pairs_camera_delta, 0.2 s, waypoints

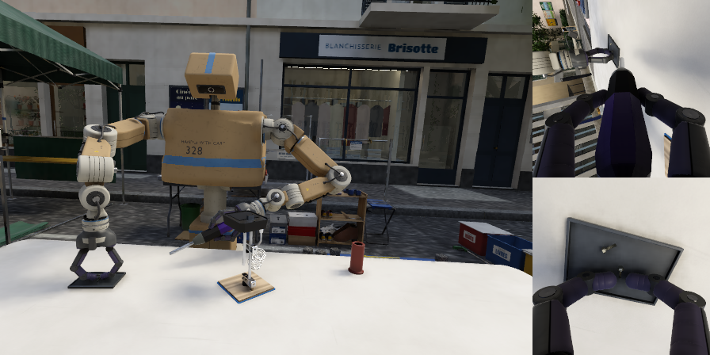R -460 281 737, -4 99 14, 96 0 28, 9, tips 0 -13 130, 0 12 130. L -168 176 877, -84 40 -37, 31 91 28, 27, tips 0 24 146, 0 -20 145. Base. Camera 409, 4 -99 -14

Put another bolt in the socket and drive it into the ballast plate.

R: position x=-1 y=+3 z=+1 thumb thumb_x=+0 thumb_y=+0 thumb_z=+0 index index_x=+0 index_y=+0 index_z=+1 | L: position x=+0 y=-1 z=+0 rotation rx=+0.0 ry=+0.0 rz=+0.1 grip=-15 thumb thumb_x=+0 thumb_y=-26 thumb_z=-10 index index_x=+0 index_y=+36 index_z=-20 | base forward=+0 left=+0 turn_left=+0.0
